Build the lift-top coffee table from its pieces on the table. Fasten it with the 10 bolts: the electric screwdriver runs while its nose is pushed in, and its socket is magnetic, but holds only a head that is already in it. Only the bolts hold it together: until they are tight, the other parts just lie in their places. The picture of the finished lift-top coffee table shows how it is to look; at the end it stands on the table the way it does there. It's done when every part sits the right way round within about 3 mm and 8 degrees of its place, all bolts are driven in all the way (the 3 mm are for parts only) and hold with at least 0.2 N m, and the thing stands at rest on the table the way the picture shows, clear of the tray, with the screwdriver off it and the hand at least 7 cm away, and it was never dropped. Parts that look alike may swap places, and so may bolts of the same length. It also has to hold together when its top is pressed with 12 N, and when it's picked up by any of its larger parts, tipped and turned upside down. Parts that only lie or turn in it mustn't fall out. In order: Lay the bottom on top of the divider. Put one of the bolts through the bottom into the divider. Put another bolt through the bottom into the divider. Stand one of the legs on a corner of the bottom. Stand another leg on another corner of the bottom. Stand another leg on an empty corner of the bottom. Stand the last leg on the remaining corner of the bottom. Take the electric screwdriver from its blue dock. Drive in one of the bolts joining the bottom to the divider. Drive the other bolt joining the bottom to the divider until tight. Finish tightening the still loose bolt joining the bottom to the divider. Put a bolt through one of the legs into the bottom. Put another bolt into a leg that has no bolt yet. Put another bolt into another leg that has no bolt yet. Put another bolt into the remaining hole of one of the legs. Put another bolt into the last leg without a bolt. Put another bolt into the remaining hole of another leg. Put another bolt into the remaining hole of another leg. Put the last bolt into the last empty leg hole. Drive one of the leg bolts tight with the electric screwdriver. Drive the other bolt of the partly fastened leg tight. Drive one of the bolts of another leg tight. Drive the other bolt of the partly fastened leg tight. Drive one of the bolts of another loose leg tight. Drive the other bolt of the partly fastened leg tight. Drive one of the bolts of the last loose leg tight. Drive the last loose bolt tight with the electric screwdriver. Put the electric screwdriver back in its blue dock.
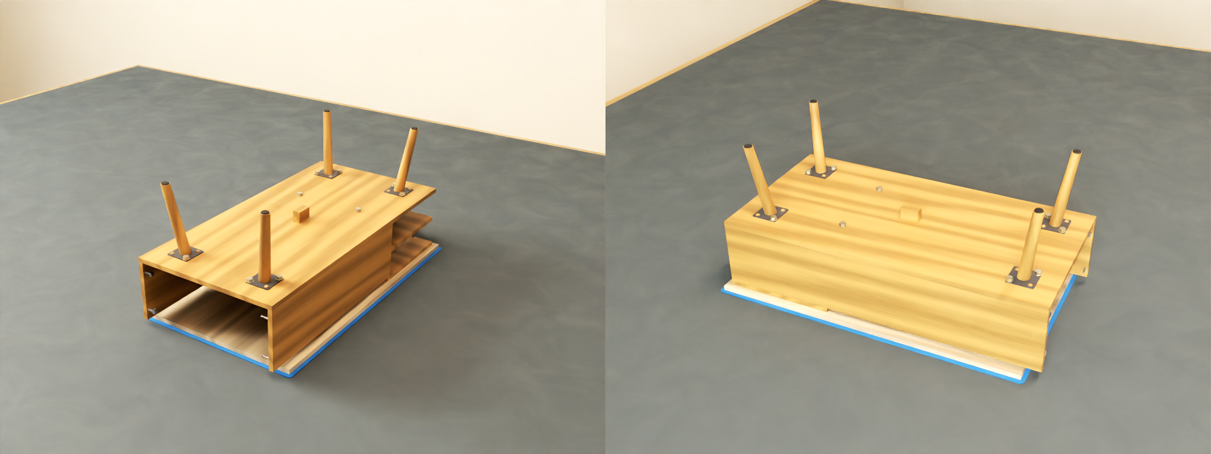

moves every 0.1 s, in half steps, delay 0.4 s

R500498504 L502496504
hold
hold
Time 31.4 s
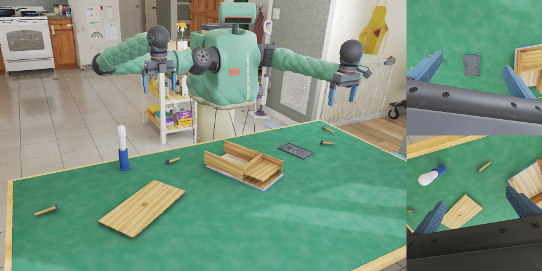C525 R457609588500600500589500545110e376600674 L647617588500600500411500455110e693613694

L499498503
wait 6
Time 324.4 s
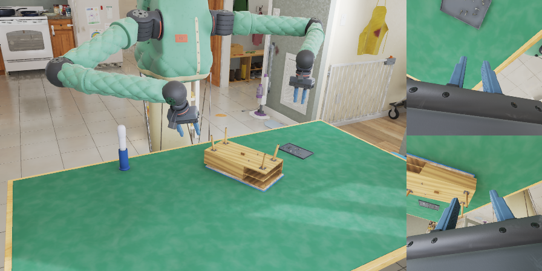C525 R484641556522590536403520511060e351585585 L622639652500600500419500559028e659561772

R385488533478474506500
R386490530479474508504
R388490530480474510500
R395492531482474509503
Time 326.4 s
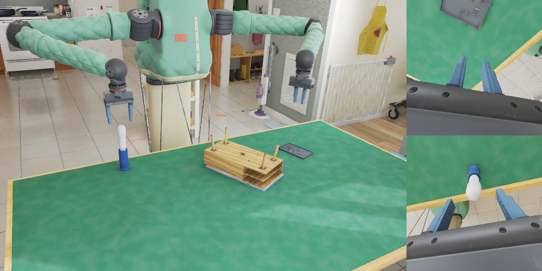C525 R416639574500600500411500455075e303560626 L621639652500600500419500559028e659561771

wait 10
R499500503500500500496
R499506503
R499514503500500500490
R498530505
R498544505499500503497
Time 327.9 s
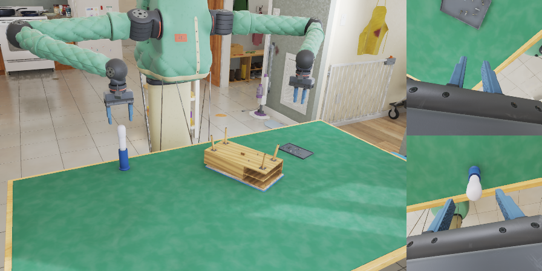C525 R416639574500600500411500455075e303560626 L621639652500600500419500559028e659561771

R500556504
R501562502
R501560502
R500554504500500500493
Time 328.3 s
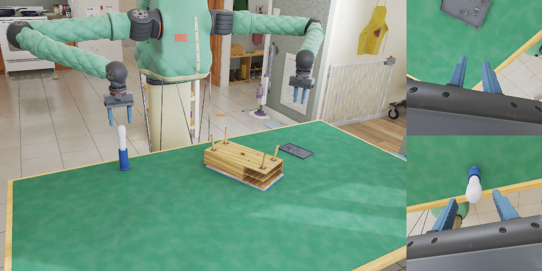C525 R416643575500600500411500455065e304561626 L622639652500600500419500559028e659561771

R499542503
R500530500499500498497
R500516500
R499506503
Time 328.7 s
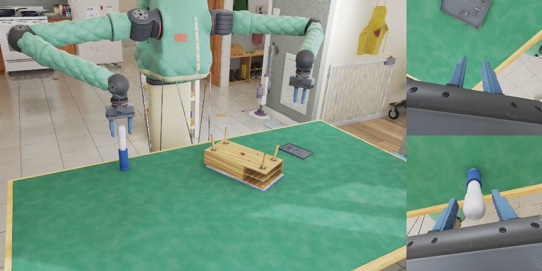C525 R416656575499600500411499455062e306565623 L622639652500600500419500559028e659561771

R499502503
hold
hold
R499496503500500500460
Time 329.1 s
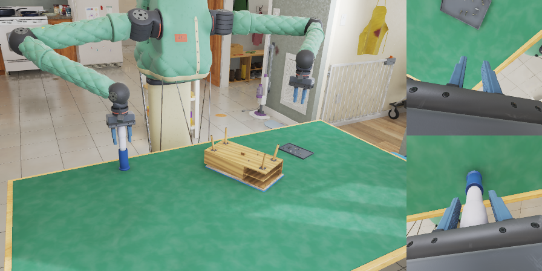C525 R416663575500600500411500455052e307567622 L621639652500600500419500559028e659561771

R499496503500500500460
R499496503500500500460
R501498502500500500461
hold
